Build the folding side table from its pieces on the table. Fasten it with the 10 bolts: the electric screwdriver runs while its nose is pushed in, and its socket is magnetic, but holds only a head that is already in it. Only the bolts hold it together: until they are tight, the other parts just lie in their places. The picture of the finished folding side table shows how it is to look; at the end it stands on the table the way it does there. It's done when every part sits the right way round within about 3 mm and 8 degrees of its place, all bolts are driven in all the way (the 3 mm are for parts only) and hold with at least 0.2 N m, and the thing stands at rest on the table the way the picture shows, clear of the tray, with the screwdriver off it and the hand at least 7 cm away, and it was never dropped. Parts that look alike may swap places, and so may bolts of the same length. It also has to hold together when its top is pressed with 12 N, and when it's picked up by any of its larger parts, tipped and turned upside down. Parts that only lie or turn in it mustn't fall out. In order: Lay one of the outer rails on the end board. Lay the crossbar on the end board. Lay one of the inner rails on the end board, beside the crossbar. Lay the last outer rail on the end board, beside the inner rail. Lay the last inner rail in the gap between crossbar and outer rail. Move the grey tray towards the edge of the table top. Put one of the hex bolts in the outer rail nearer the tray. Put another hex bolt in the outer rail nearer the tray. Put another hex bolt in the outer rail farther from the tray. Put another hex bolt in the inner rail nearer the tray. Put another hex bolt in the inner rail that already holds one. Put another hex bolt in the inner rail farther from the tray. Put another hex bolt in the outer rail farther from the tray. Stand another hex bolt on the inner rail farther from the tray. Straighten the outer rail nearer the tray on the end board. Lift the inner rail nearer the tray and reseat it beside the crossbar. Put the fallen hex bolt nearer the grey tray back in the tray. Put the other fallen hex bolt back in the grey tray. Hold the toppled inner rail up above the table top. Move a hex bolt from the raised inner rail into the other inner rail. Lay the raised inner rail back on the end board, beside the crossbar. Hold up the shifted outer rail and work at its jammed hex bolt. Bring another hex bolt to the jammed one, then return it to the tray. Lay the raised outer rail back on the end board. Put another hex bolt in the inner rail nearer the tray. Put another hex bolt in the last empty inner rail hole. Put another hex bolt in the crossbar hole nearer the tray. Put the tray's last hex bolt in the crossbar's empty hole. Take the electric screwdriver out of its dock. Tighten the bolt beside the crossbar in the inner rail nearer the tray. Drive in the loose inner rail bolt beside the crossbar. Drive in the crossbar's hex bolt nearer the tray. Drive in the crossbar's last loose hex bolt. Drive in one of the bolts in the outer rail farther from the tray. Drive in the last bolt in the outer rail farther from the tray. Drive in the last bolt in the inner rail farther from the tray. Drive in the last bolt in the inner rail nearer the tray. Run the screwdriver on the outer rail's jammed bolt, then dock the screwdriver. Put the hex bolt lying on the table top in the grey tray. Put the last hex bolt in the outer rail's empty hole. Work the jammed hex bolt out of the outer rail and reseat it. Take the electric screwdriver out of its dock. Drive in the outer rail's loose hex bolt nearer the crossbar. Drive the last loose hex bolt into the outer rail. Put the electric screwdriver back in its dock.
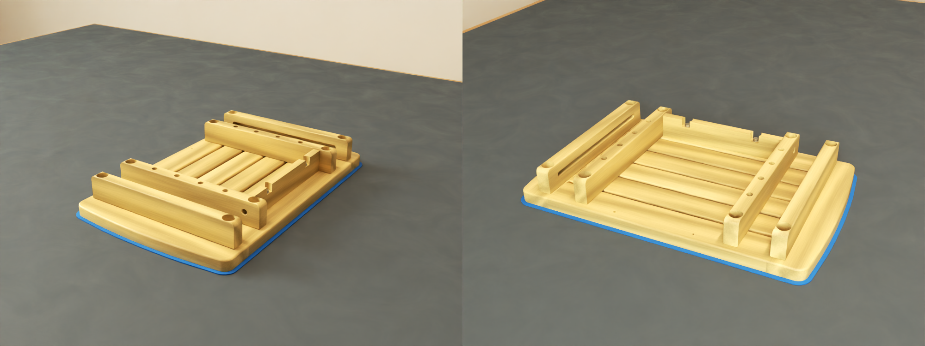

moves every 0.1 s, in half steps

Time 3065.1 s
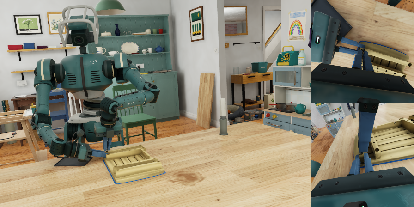C509 R437604555588535532534501406013e349569599 L439596553481595526590507542006e491543602

L501500498518500506500
L501500498516500505500
L501500498515500504500
L501502498515498504500
